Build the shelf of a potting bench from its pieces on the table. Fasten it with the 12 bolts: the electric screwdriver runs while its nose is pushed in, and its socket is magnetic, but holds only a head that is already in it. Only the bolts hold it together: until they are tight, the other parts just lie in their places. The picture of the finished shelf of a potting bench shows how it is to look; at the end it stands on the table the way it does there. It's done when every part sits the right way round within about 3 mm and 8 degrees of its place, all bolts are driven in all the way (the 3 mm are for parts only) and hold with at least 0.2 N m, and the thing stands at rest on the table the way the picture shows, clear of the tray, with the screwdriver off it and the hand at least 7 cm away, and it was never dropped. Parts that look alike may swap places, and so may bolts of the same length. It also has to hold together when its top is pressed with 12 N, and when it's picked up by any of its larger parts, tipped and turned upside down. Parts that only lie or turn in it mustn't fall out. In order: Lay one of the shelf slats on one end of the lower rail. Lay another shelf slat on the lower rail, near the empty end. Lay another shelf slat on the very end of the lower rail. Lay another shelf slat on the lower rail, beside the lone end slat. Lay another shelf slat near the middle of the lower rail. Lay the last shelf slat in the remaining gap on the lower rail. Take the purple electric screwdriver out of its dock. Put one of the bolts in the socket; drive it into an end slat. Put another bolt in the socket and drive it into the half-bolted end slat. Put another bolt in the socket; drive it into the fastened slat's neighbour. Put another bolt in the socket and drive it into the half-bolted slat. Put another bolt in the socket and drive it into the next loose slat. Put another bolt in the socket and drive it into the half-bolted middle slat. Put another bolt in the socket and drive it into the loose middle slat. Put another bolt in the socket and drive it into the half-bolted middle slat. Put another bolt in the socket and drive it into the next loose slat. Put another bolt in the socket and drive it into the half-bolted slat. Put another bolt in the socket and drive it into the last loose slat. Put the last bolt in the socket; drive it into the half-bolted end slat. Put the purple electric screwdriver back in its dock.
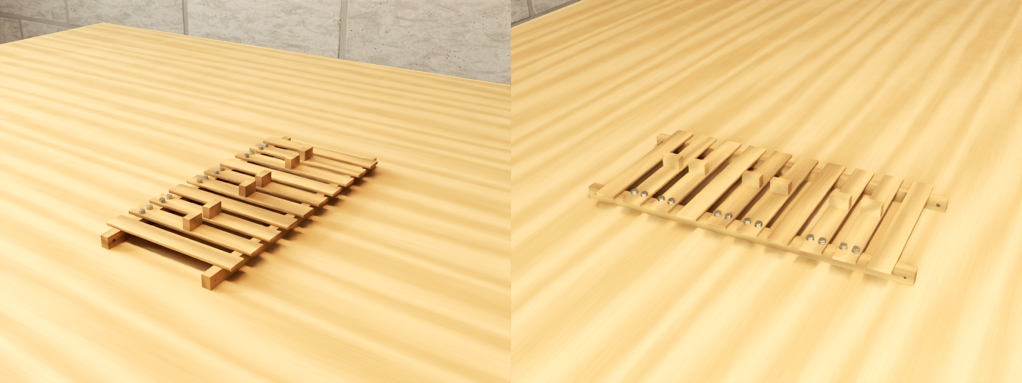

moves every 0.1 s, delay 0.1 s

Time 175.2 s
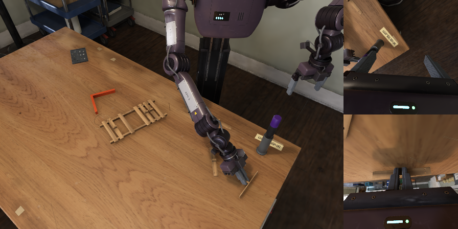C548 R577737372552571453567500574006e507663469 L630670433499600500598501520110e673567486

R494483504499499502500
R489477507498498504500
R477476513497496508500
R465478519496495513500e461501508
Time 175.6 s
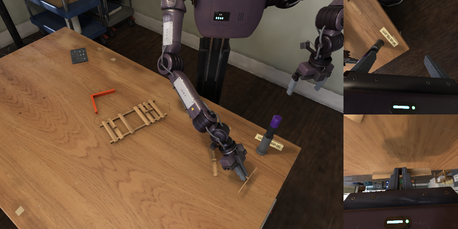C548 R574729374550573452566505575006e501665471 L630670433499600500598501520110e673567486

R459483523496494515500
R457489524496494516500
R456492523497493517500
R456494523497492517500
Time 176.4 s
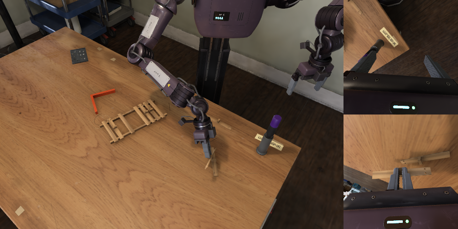C548 R537720394520585451538539584006e469662482 L630670433499600500598501520110e673567486

R455497524499492517500
R455498523500492518500
R456499523500492518500
R456498523500492517500
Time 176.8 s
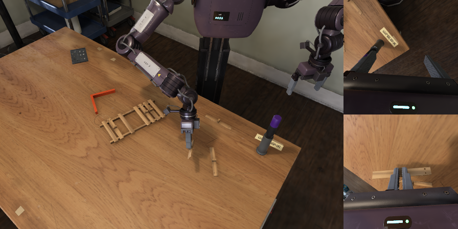C548 R517719404503588452515547587006e457656488 L630670433499600500598501520110e673567486

R455498524501493517500
R456499524502493517500
R456500524502492518500e482480511
R456500524502492518500
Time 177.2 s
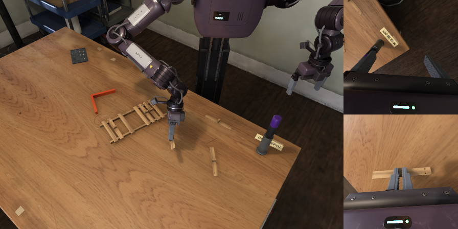C548 R498719415485587453492547588006e448648494 L630670433499600500598501520110e673567486

R456500524503493517500
R456500524504493517500
R455500524504493517500
R456501524504493517500
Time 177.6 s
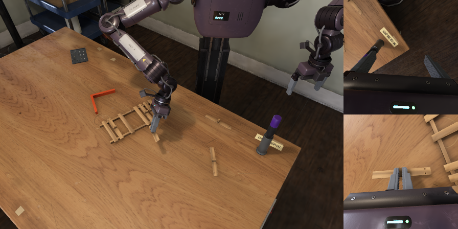C548 R479719425468583454471537588006e440639501 L630670433499600500598501520110e673567486

R456501524504493517500
R457502524504493517500
R456503525505494517500
R458504525506494516500
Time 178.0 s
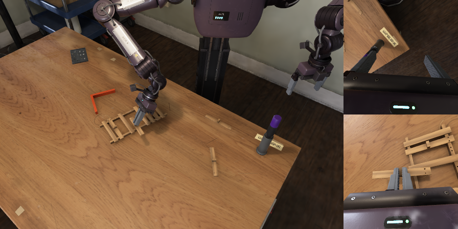C548 R459720436452576456454521586006e434629509 L630670433499600500598501520110e673567486

R463506522505494514500
R469508518504495512500
R477511513503497509500
R485512509502498507500
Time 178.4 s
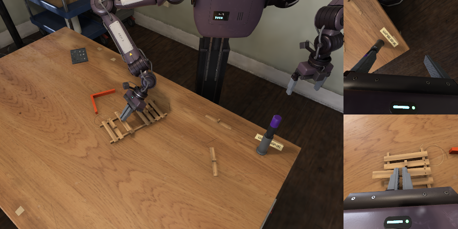C548 R444723445441569458445504583006e432622514 L630670433499600500598501520110e673567486

R493510505
R498507502
R500504501500500500500
hold
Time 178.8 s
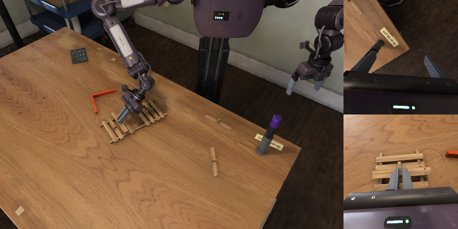C548 R440728446438567458444500583006e433624514 L630670433499600500598501520110e673567486

hold
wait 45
R501500501
R501501501
R502503500
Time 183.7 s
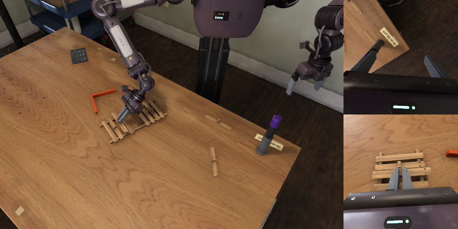C548 R441728446438567458444500583006e433624513 L630670433499600500598501520110e673567486

R502506499500500499500
R502508499
R502508500
R501506501
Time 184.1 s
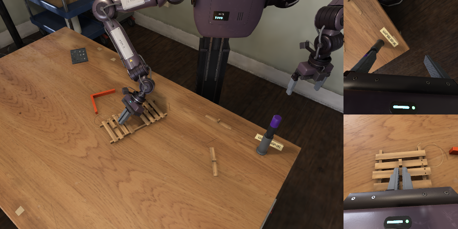C548 R441731446439567458444500583006e433626512 L630670433499600500598501520110e673567486

R500504501
R500503501
R501502501
hold
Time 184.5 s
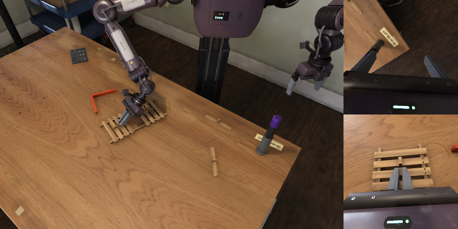C548 R441733446439567458444500583006e434628511 L630670433499600500598501520110e673567486

hold
R500499501500500500514
hold
hold
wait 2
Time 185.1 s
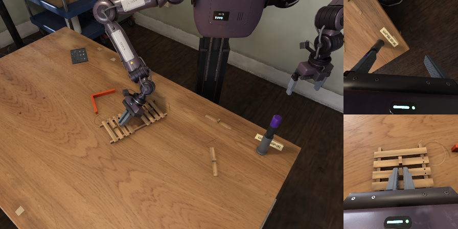C548 R441733446439567458444500583018e434628511 L630670433499600500598501520110e673567486

hold
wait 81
R500498501
R500496501
R500493501
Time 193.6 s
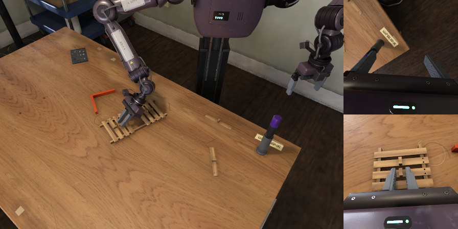C548 R441733446439567458444500583020e434628511 L630670433499600500598501520110e673567486

R500489501
R501487502
R501488503
R503488507501500500500
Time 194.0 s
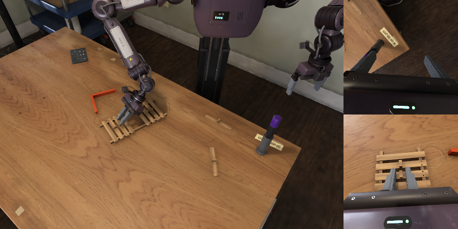C548 R441728446439567458444500583020e433625513 L630670433499600500598501520110e673567486

R508485514502500499500
R518485520503499497500
R531488525505498496500
R538493524506498495500
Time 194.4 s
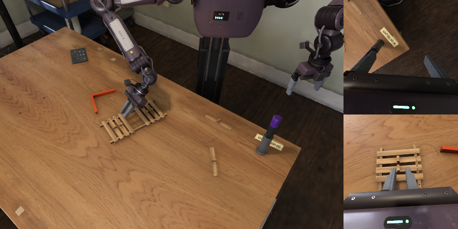C548 R447723452442571460443499582020e432620516 L630670433500600500598501520110e673567486

R538496520506498495500
R535498516506498496500e506530496
R528499512505498497500
R521501510504499497500e510536504
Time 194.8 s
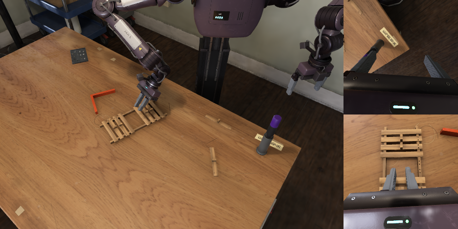C548 R464720460449578465439496579020e433625515 L630670433499600500598501520110e673567486

R517500506503499497500
R517501507503499498500e517544515
R520500505503498498500e526552529
R520501506503499497500
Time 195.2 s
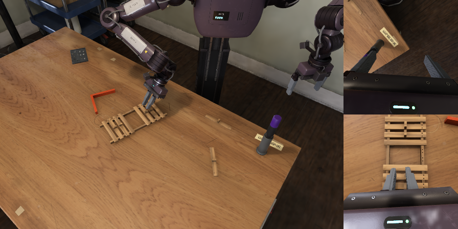C548 R472720462453582467437495578020e438641519 L630670433499600500598501520110e673567486

R523500508504499497500
R528500508505498497500e555549556
R533500509505498497500e550533541
R542499506505497495500e546525526
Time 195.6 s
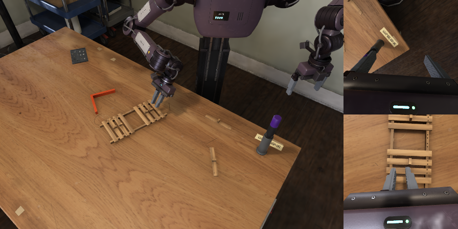C548 R484721465458587472435493576020e457663540 L630670434499600500598501520110e673567486

R548500506507497493500e545521517
R550501504507496493500
R550501503506495493500
R549501502506495493500
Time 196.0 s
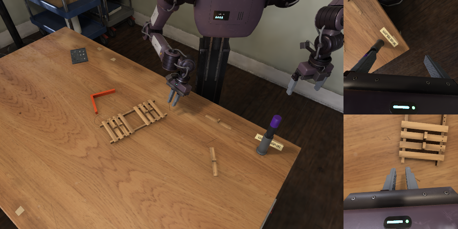C548 R505721467469593480431492572020e478673548 L630670433499600500598501520110e673567486

R549501501506496492500
R549501500506496492500
R549501498506496492500e544510490
R549501495506496492500
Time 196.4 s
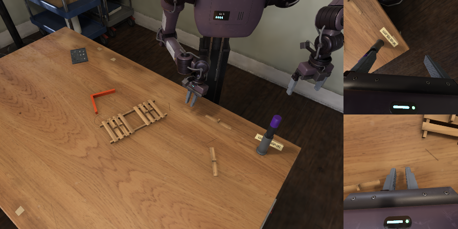C548 R527722467481597487425494566020e497678546 L630670433499600500598501520110e673567486

R548502492506496492500
R547503489506496493500
R543503487505496493500
R537503485504496493500e518503477
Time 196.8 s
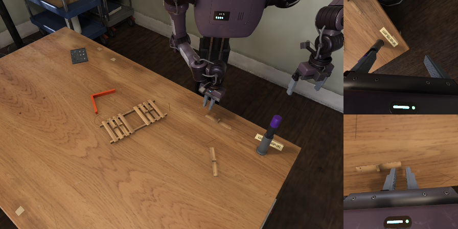C548 R548723462492600496421496561020e514681539 L630670433499600500598501520110e673567486

R529504485503497495500
R520506486502499496500e503502479
R511508489
R504508493
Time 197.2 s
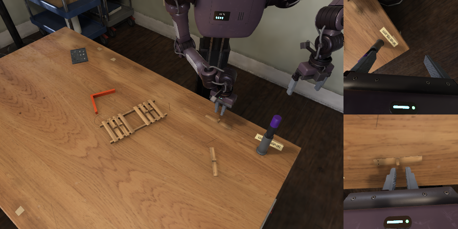C548 R560726455499600500419499558020e519682529 L630670433499600500598501520110e673567486

R500506497
hold
hold
hold
hold
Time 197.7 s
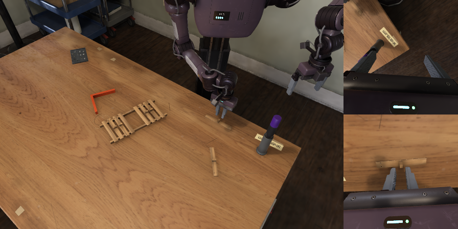C548 R560728454499600500419499558020e518683527 L630670433499600500598501520110e673567486

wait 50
R500502501
R499505501
R498510500
R498514500
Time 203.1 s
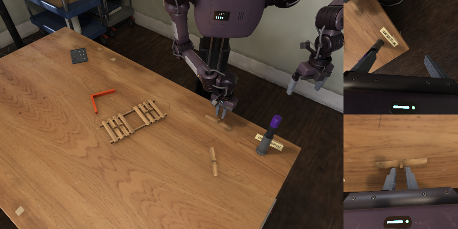C548 R560729454499600500419499558020e517683526 L630670433499600500598501520110e673567486

R498515500
R499514501
R499511501
R499508501
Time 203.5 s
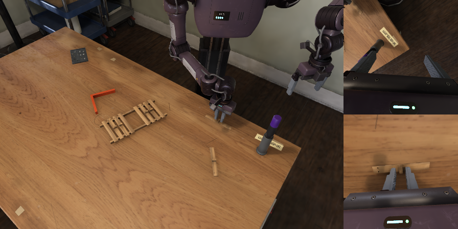C548 R560736453499600500419499558020e512684524 L630670433499600500598501520110e673567486

R499505501
R500503501
hold
hold
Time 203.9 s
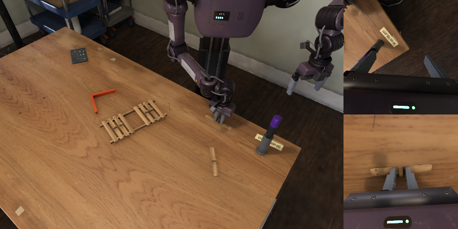C548 R560738453499600500419499558020e510684523 L630670433499600500598501520110e673567486

R499499501500500500479
hold
hold
hold
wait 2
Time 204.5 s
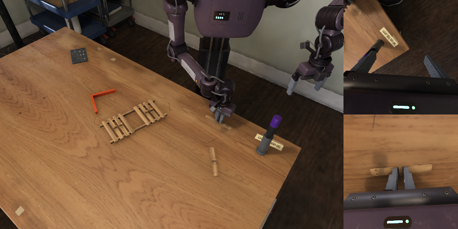C548 R560738453499600500419499558007e510684523 L630670433499600500598501520110e673567486

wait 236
R499499500
R499495500
R498489500499500500500
R497482499497501499500
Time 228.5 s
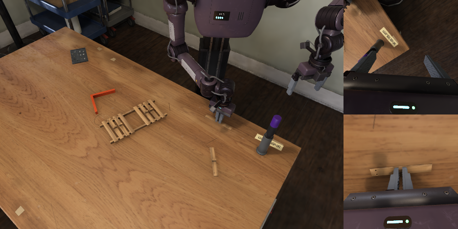C548 R560738453499600500419499558006e511684523 L630670433499600500598501520110e673567486

R493476496494503498500
R487473491487505495500
R482473488482507493500
R481476487481507492500
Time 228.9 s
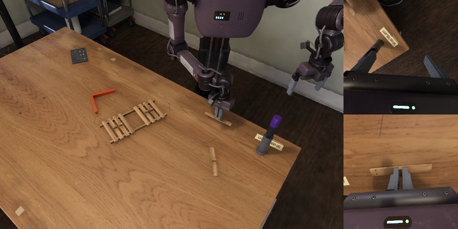C548 R557728451503599489422509562006e507684527 L630670433499600500598501520110e673567486

R482479487481506491500
R484481488483505491500
R486483490485505492500e421461462
R487484491485505492500e429450460
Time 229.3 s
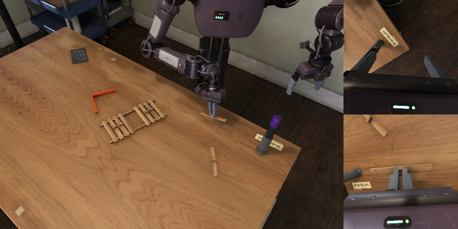C548 R549718445512591461431536562006e475677520 L630670433499600500598501520110e673567486

R486485492485504491500
R485485491486504491500
R484485490486505491500
R484485491485505491500
